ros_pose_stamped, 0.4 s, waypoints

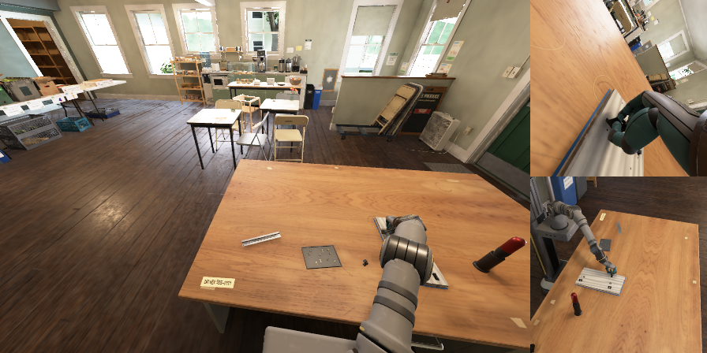R 617 -340 35, 5 -20 -98, 99 -10 7, 0, tips 15 34 90, 16 44 92, 6 37 57. Base. Camera 27 169 734, 80 11 -59, 13 -99 0
pose: {position: {x: 0.6172, y: -0.3399, z: 0.0348}, orientation: {x: 0.740, y: 0.665, z: -0.050, w: 0.093}}
gripper: {position: 0.0000}
thumb: {thumb_x: 0.0148, thumb_y: 0.0338, thumb_z: 0.0896}
index: {index_x: 0.0159, index_y: 0.0438, index_z: 0.0915}
middle: {middle_x: 0.0057, middle_y: 0.0372, middle_z: 0.0566}
base: {forward: 0.0000, left: 0.0000, turn_left: 0.000}

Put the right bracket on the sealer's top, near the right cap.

pose: {position: {x: 0.6167, y: -0.3398, z: 0.0323}, orientation: {x: 0.739, y: 0.665, z: -0.046, w: 0.096}}
gripper: {position: 0.0001}
thumb: {thumb_x: 0.0149, thumb_y: 0.0361, thumb_z: 0.0888}
index: {index_x: 0.0168, index_y: 0.0412, index_z: 0.0907}
middle: {middle_x: 0.0057, middle_y: 0.0372, middle_z: 0.0565}
base: {forward: 0.0000, left: 0.0002, turn_left: 0.000}
